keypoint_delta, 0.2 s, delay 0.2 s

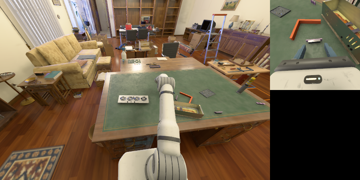R 402 673 681, 71 59 -38, -47 0 -88, 66. Base. Camera 709, 0 66 75, 100 0 0

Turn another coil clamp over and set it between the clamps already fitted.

R497504500504495502505497501 B500500500
